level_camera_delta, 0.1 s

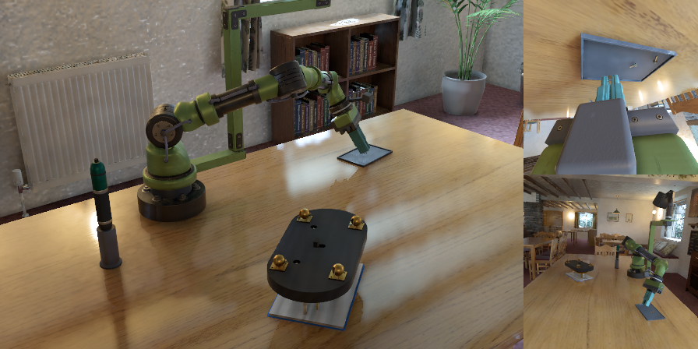R 283 681 1665, 49 86 -15, 31 -1 95, 6. Camera 718, -1 42 91, 100 2 0

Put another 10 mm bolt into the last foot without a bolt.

R525484479505501493494
